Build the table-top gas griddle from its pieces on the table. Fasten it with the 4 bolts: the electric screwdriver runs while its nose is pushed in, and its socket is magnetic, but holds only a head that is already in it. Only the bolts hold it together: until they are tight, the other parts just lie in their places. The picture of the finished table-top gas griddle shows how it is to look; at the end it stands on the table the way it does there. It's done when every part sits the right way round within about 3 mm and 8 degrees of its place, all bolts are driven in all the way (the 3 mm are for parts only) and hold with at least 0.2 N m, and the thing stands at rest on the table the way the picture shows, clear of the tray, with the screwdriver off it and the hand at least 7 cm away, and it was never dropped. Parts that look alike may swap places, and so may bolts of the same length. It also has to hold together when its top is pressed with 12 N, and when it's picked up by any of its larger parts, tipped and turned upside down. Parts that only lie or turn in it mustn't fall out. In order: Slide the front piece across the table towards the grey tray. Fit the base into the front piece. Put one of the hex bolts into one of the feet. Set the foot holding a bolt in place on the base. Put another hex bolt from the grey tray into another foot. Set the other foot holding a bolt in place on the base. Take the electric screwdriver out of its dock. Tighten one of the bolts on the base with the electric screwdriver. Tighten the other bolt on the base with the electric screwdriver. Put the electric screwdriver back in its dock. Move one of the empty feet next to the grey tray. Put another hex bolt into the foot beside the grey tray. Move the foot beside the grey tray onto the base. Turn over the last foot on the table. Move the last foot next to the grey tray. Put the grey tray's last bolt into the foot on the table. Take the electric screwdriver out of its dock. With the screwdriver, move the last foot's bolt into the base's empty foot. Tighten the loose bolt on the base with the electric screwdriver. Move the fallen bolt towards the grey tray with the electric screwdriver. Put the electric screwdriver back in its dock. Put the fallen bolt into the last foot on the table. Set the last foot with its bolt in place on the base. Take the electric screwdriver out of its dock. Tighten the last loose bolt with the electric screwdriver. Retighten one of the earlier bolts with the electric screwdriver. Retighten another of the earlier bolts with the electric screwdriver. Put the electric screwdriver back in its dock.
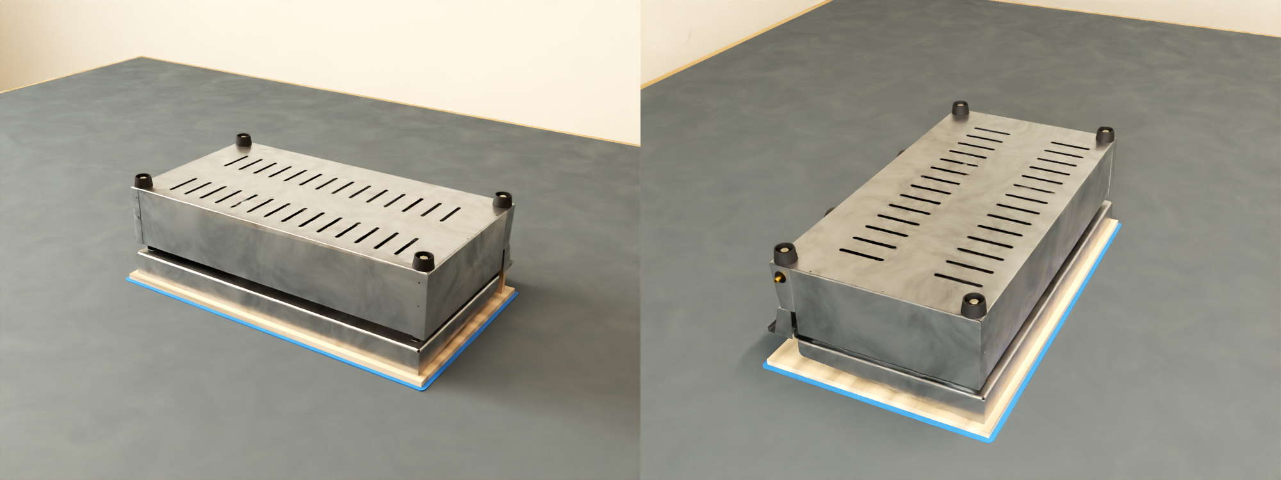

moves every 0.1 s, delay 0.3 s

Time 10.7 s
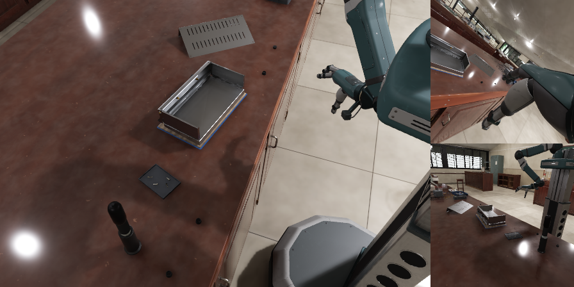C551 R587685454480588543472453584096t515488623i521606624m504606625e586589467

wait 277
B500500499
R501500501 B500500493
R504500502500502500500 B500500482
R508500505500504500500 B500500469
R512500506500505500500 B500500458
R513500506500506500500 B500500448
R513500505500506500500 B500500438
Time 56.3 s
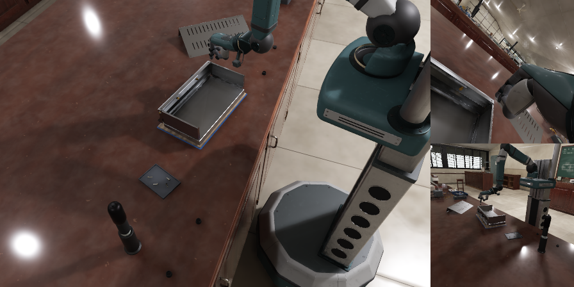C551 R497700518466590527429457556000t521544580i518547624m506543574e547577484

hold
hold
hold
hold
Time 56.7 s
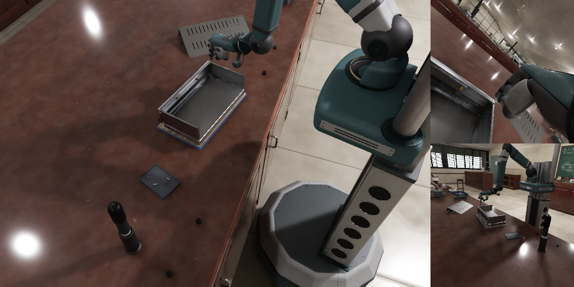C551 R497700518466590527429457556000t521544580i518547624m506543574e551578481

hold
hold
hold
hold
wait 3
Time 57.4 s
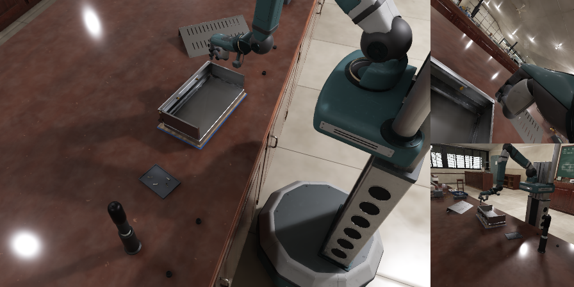C551 R497700518466590527429457556000t521544580i518547624m506543574e551578481

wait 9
R500503501
R499511501
R499518502
R499521502
R500519503
R500517503500501500500
R499514505
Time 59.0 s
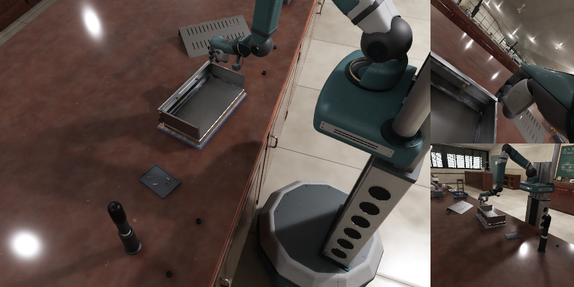C551 R497705519466590527429457556000t521544580i518547624m506543574e548584483

R498508508500501500500
R496502510500501501500
R491500509
R484500509500500501500i499503501
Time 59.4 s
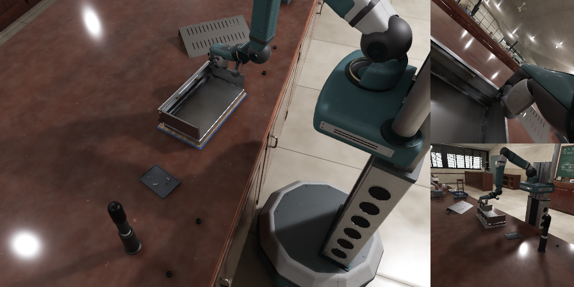C551 R497711520466590527430457557000t521544580i518547624m506543574e546589486

R478499509500499501500i499504502
R472499508500499502500i498510504
R468501507500498502500i497517507
R469501506499498502500i496520508
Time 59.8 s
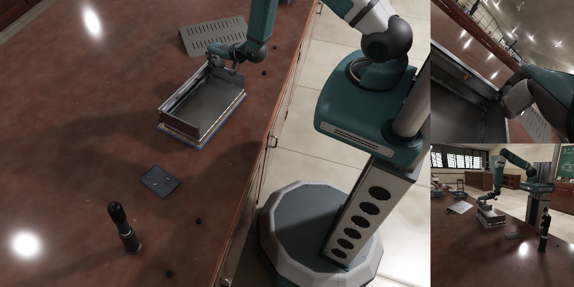C551 R494712523466590527431456557000t521543581i519536619m506543574e545590486

R469501505499498502500i496521508
R468500505499498502500i496522508
R468499504500498502500
R467500503500498502500
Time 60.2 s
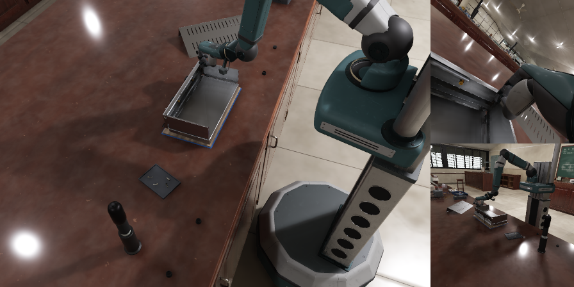C551 R483712524463590525430456556000t521543581i519536620m506543574e543593484

R466500502499498502500i495528509
R467500501499498502500i494531510
R473502497499498501500i496521504
R475499494499497501500
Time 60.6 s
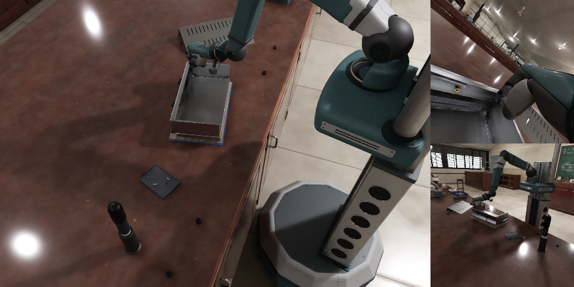C551 R473711523460589523429454554000t521543581i519540621m506543574e540596482

R474498492499497501500i497513502
R473499490499497502500
R475499489499497502500i498507501
R475498488499497501500i499503500
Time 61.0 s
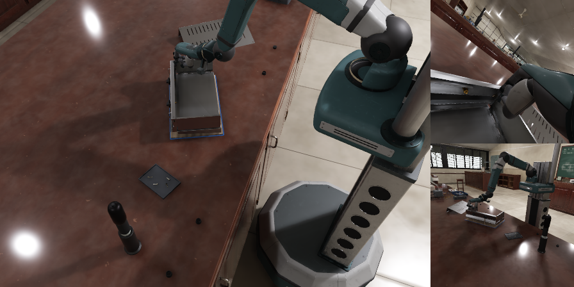C551 R461712522459589520428455552000t521544580i516557627m506543574e537599480

R475498485499497501500i499500500
R477499484499497501500i500499500
R479499484499497501500i500497499
R484499488
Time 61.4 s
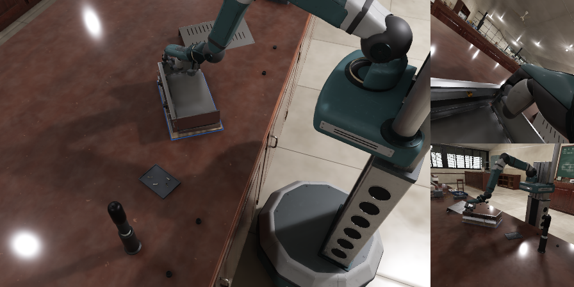C551 R452712518457588517427454550000t521544580i515561627m506543574e534602477

R490499492500498500500i500498499
R495499495500499500500i500499500
Ri500498500
R499500498
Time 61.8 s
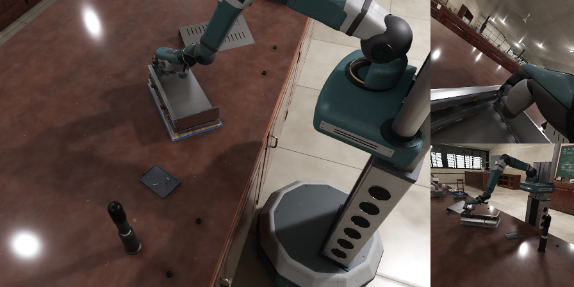C551 R445712513455588514425454549000t521544580i516555626m506543574e532603474

Ri500499499
Ri500499499
Ri500497499
Ri500496499
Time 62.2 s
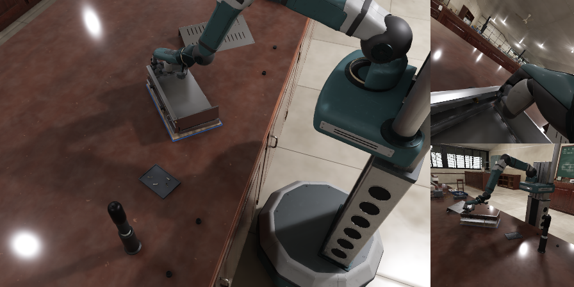C551 R444711512455588514425454548000t521544580i517552626m506543574e532603474

Ri501495499
Ri501495498
Ri500497499
Ri500501501
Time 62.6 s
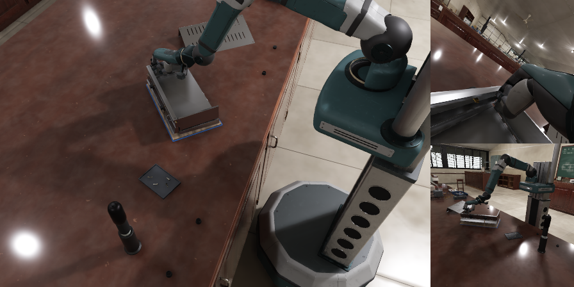C551 R444711512455588514425454548000t521544580i517547624m506543574e532603474

Ri499504502
hold
hold
hold
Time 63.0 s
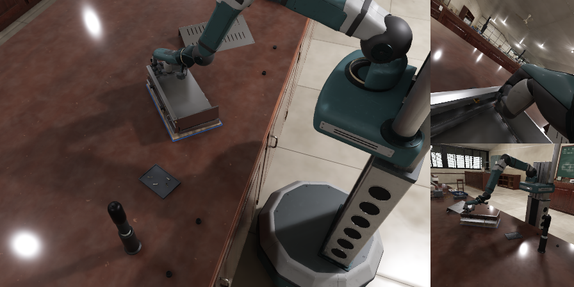C551 R444712512455588514425454548000t521544580i518546624m506543574e532603474

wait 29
R500499500
R500493500
R501485501
R501479504500501500500
R501478508
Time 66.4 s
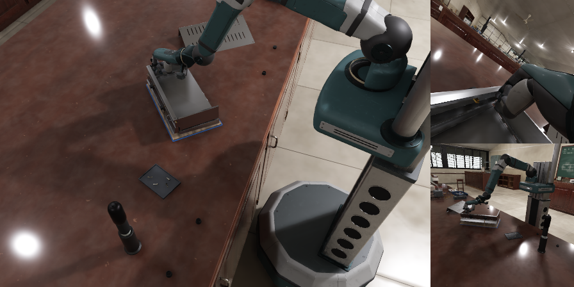C551 R444711512455588514425454548000t521544580i517548625m506543574e532602474

R500490513500502500500
R499505516500502500500
R498516513499502500500
R498518507
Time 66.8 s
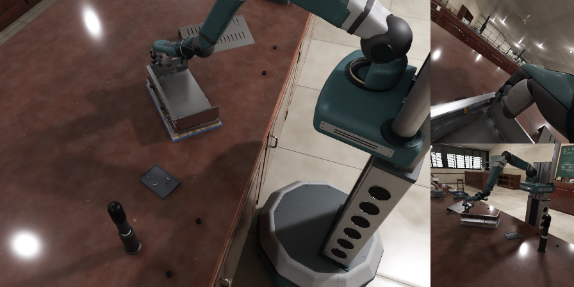C551 R444703515455588515426454549000t521544580i517548625m506543574e534597474

R497516503
R495512503
R492507503
R489502502
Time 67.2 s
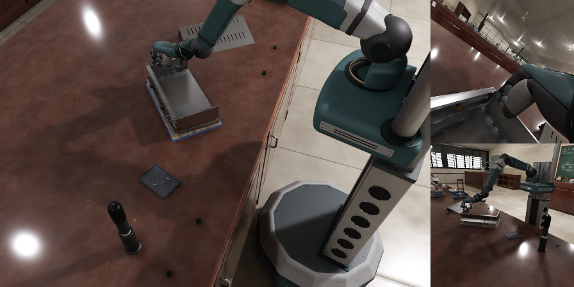C551 R443710519456588515427455551000t521544580i517548625m506543574e533604476

R486499495500498501500
R482500488i499504501
R480499484499497501500
R477499478499496500500
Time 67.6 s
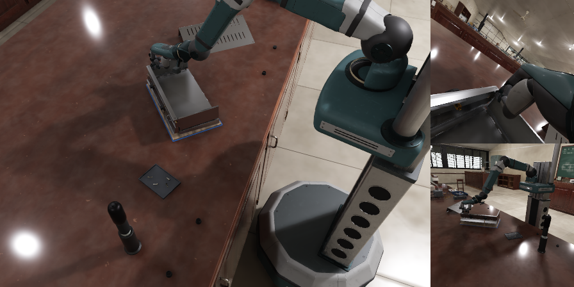C551 R440712519455588514426455550000t521544580i518542622m506543574e532607476

R476499475499496500500i498510504
R477500476499496501500i498512505
R478500476498496501500i498513506
R479500476i497516506
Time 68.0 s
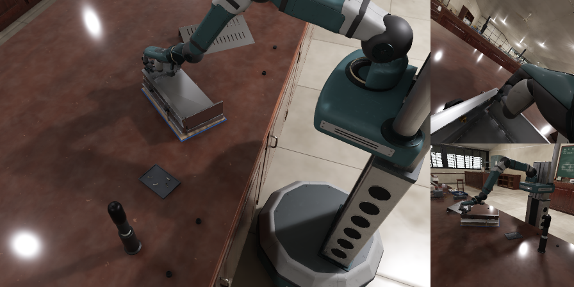C551 R433712511455589511424456548000t521544580i519538620m506543574e530609473

R480500475499496500500i497516506
R485501479499497500500i498513503
R490499479498497500500i498512503
R491499478498497500500i498512503
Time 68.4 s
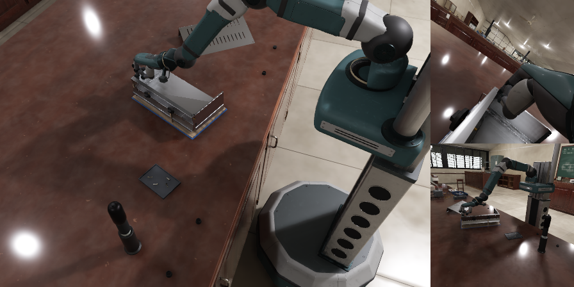C551 R426712501454589507422456545000t521544580i517546624m506543574e527611468

R491500476499497500500
R491500474499497500500i499506501
R493500474499497500500i500501500
R494500472499496500500i500498500
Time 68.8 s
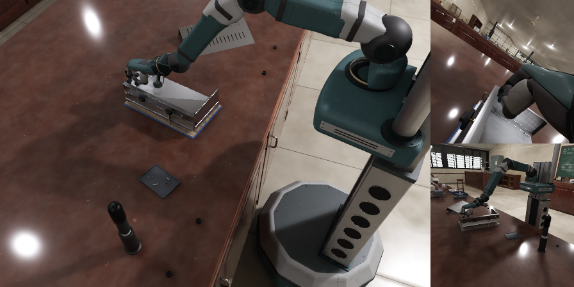C551 R422712492454589503420457543000t521544580i516557627m506543574e526611464

R496500470499496499500
R498500470498496499500i500497499
R499499473i501495499
R498499477499497500500i501493498
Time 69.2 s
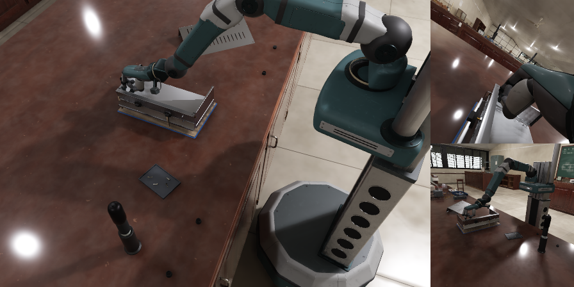C551 R421712482454589499418458539000t521544580i516557627m506543574e525611460

R498499483i501493498
hold
Ri501493498
Ri501493498
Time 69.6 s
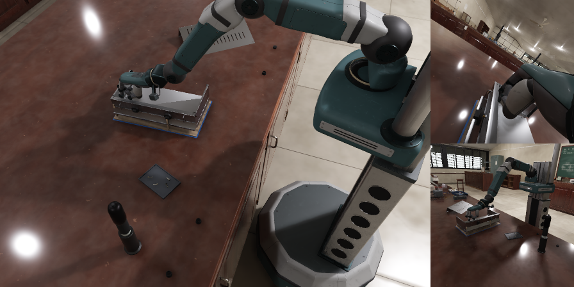C551 R420712475455589497417459538000t521544580i516553626m506543574e524610456

Ri501494498
Ri501497499
hold
hold
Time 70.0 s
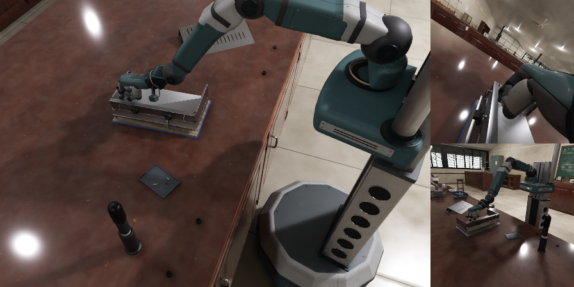C551 R420712475455589497417459538000t521544580i517547624m506543574e524610456

hold
hold
Ri499501500
hold
hold
Ri499502500
hold
Ri499503501
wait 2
Ri500499500
hold
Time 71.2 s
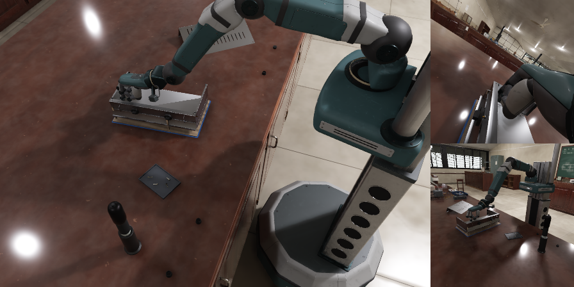C551 R420712474455589497417459537000t521544580i517549625m506543574e524610456

Ri500498499
hold
Ri500498499
Ri500497499
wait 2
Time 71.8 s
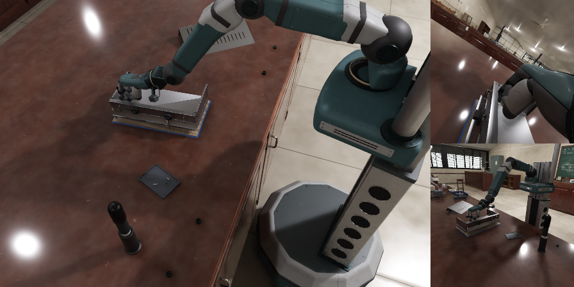C551 R420712474455589497417459537000t521544580i517548624m506543574e524610456

hold
hold
Ri500498499
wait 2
Ri500499500
Ri500498499
hold
Ri501496498
Ri500498499
Ri500497499
Ri501497499
Ri501495498
Ri501495498
Ri501495498
Ri501494498
Ri501494497
hold
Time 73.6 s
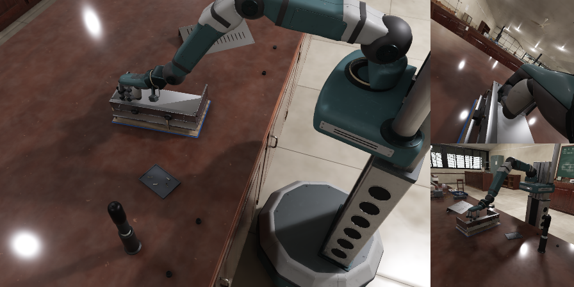C551 R420712475455589497417459538000t521544580i518544623m506543574e524610456

Ri500498499
R501494498
R501487498i500500499
R501480498i500499499
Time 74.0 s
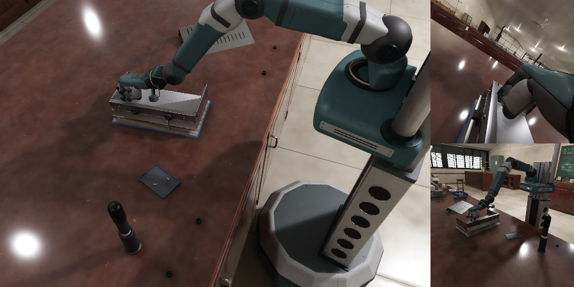C551 R420712474455589497417459537000t521544580i519540621m506543574e524610456

R500477498
R501479499i499504502
R501481499i499506503
R500488499i499506503
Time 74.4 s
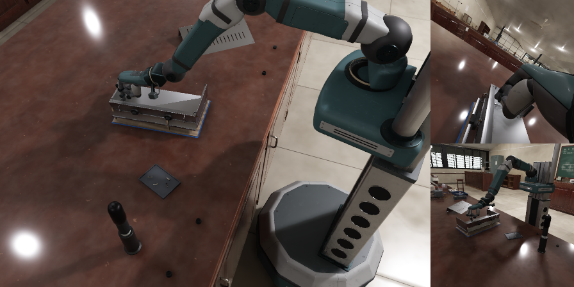C551 R420706474455589497417459537000t521544580i519541621m506543574e525604456

R500494499
R500499500
hold
hold
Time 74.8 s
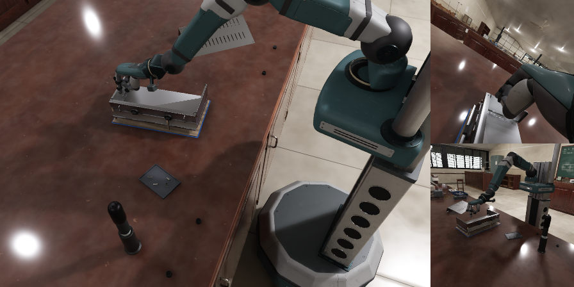C551 R420700473455589496417459537000t521544580i517548625m506543574e527600455

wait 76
R503500499500500499500
R513501498
R525502496499500498500
R538502494499501496500
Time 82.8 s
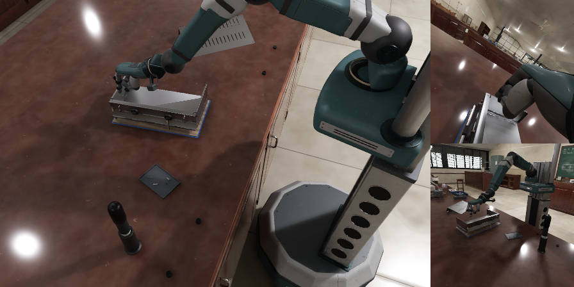C551 R421700474455589496417459537000t521544580i517548625m506543574e527599455

R546501493499501495500
R551502492499501494500
R552503492499501494500
R553503491499501494500
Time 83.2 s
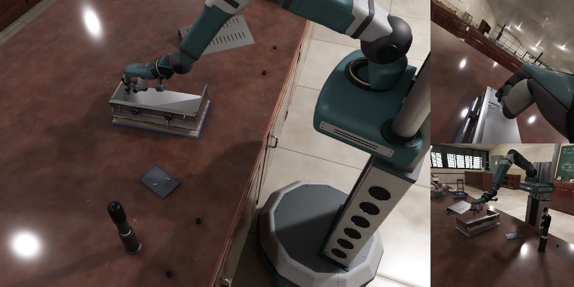C551 R435700471459591496415463538000t521544580i517548625m506543574e530591455

R553503491499501494500
R553503491499501494500
R552504492499501494500
R548506492499501494500
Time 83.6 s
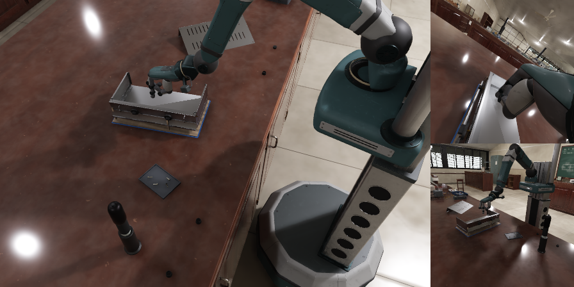C551 R454701468465593495413469539000t521544580i517548625m506543574e536581454

R540510493499501495500
R524514495
R511518496
R503519496500499499500
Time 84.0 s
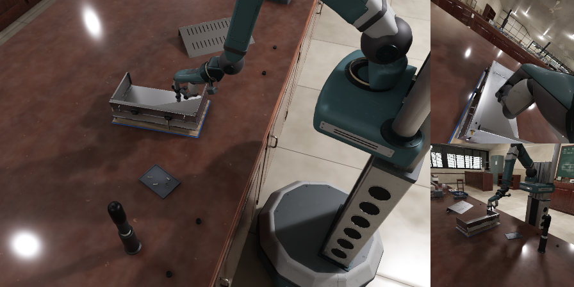C551 R475703465472596494412476541000t521544580i517548625m506543574e540575454

R502516495500499500500
R502509493500499500500
R502503491500498500500
R503500490
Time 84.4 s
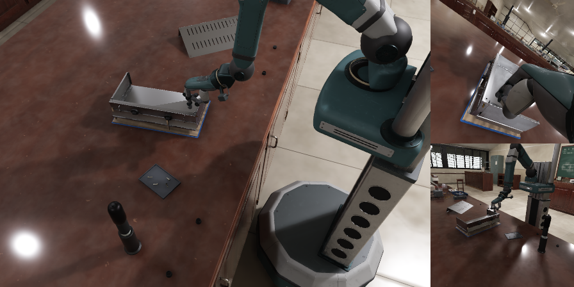C551 R480711463473596493411478540000t521544580i517548625m506543574e536581455

R503500490500498500500
R503500490
R503500488499498501500
R503500486500498501500i501496499
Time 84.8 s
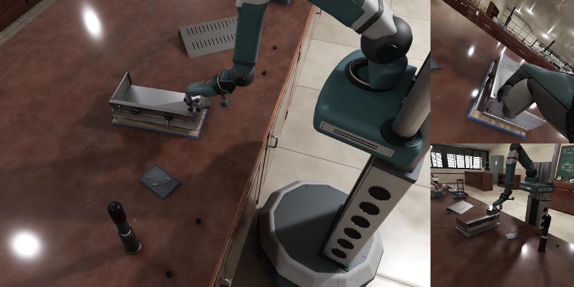C551 R481712460473596492410478538000t521544580i517549625m506543574e535581453

R506500485500497500500
R515500487i501491497
R523500489i502488496
R526501490i503481495
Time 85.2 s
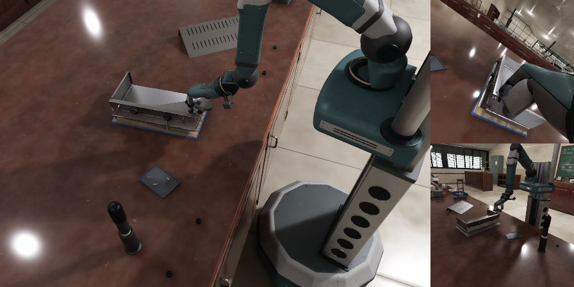C551 R482712456472596491410477536000t521544580i516557627m506543574e535581451

R525501492i504472493
R520502493i506464492
R516504494i506459491
Ri507455489
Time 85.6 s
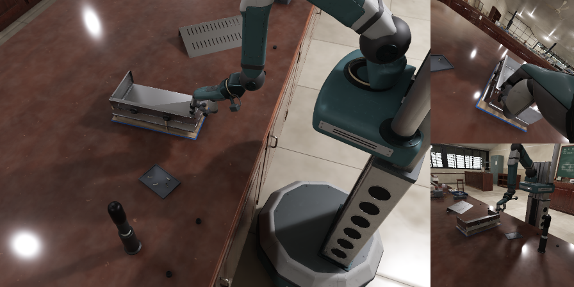C551 R487711454471595491410476536001t521544580i513576629m506543574e536580451

Ri507459488
Ri501496499
R500500501i499506503
R500499500500500500500i499507503
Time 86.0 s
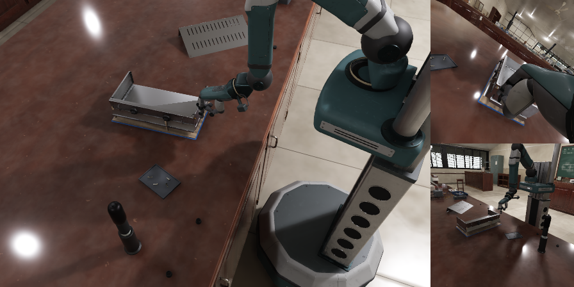C551 R492712452473596491409477535000t521544580i519538620m506543574e536580450

Ri499505502
hold
hold
hold
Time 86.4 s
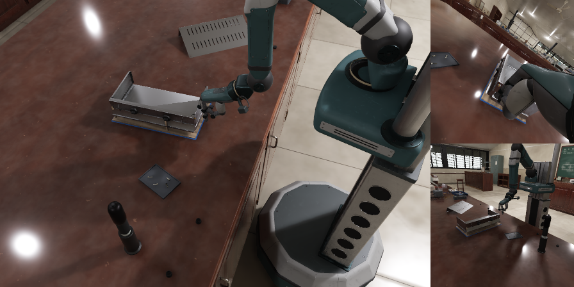C551 R492712452473596491409478535000t521544580i518546624m506543574e536580450

hold
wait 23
R500498500
R500491500
R500483500
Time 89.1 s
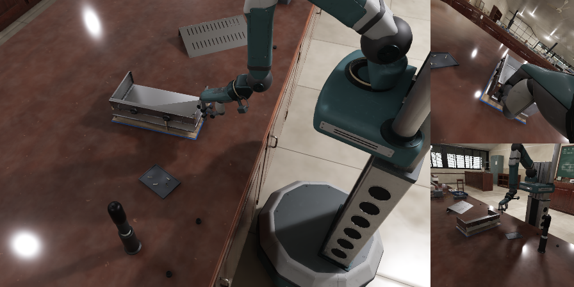C551 R492712453473596491409478535000t521544580i517548624m506543574e536580450

R498479501
R493480504500501500500
R481489512500502499500
R470500519500503499500
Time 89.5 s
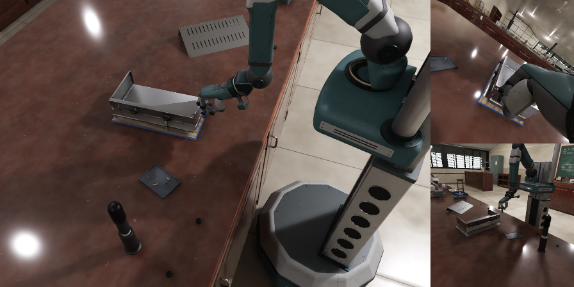C551 R492706453473596491409478535000t521544580i517548624m506543574e539575450

R470509519499503499500
R478514514
R490516506500501500500
R499517501
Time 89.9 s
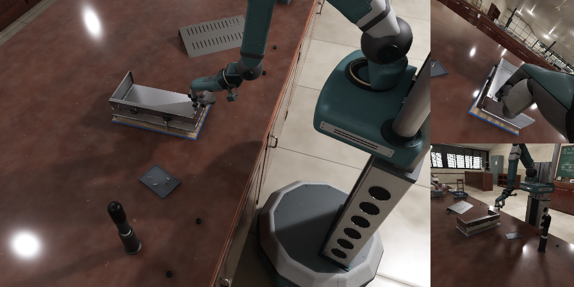C551 R480705459474596491410479539000t521544580i517548624m506543574e540574452

R505516496
R508512493500499501500
R512506489500498501500
R515502485500497500500
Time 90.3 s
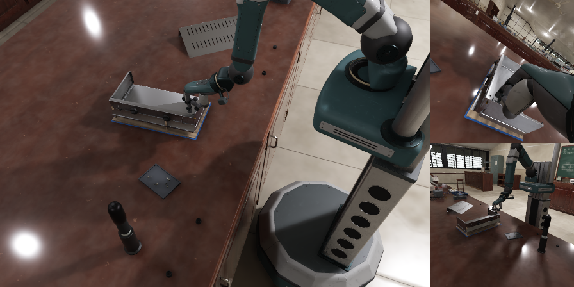C551 R480712459474596491410479539000t521544580i517548624m506543574e536581453

R518501483500497500500
R521502481500497500500i501491497
R521502480500497499500i503483496
R519502480500497499500i504474494
